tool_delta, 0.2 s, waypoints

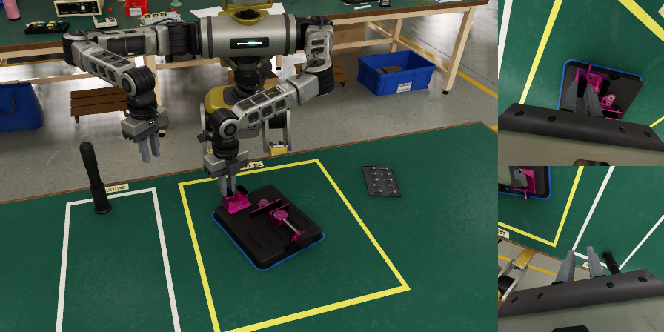R -255 638 905, 0 100 0, -59 0 -81, 23. L -60 749 900, 0 100 1, 83 0 56, 14. Base. Camera 841, 0 60 80, 100 0 0

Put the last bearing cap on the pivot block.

R500500500 L500500509500500500486 B500500500
